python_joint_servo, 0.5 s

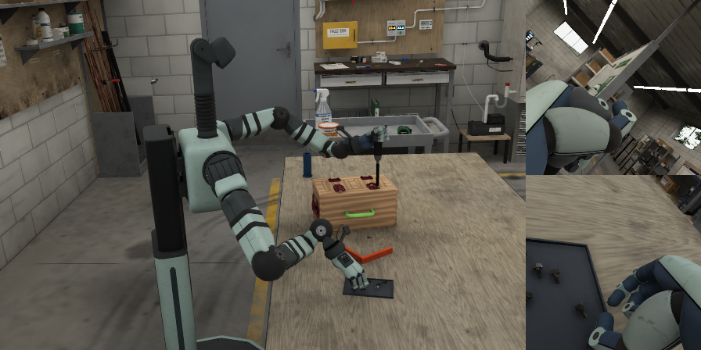R joints 14 60 128 123 -70 98 -115, 422 -368 27, 28 9 -96, 31 -95 0, 3, tips 15 28 90, 15 51 92, 5 36 62, -8 34 55. L joints 103 14 32 65 -60 25 25, 675 -8 376, 14 -94 30, -95 -22 -24, 0, tips 33 -53 86, 16 -30 65, 4 -27 62, -7 -25 56. Torso joints 691. Base. Camera -135 -1635 892, 20 92 -34, 97 -23 -5
right.servo_j([0.248, 1.040, 2.237, 2.146, -1.213, 1.706, -2.012])
right.gripper.move(0.003)
right.move_thumb(0.015, 0.028, 0.090)
right.move_index(0.015, 0.051, 0.092)
right.move_middle(0.005, 0.036, 0.062)
right.move_ring(-0.008, 0.034, 0.055)
left.servo_j([1.791, 0.243, 0.567, 1.137, -1.053, 0.435, 0.432])
left.gripper.move(0.000)
left.move_thumb(0.033, -0.053, 0.086)
left.move_index(0.016, -0.030, 0.065)
left.move_middle(0.004, -0.027, 0.062)
left.move_ring(-0.007, -0.025, 0.056)
torso.move(0.691)
base.move(0.000, 0.000, 0.000)

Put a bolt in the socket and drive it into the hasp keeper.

right.servo_j([0.248, 1.040, 2.237, 2.146, -1.213, 1.705, -2.011])
right.move_middle(0.005, 0.037, 0.062)
left.servo_j([1.789, 0.244, 0.563, 1.140, -1.057, 0.435, 0.427])
left.move_thumb(0.028, -0.063, 0.080)
left.move_index(0.017, -0.036, 0.042)
left.move_middle(0.005, -0.038, 0.045)
left.move_ring(-0.006, -0.037, 0.040)
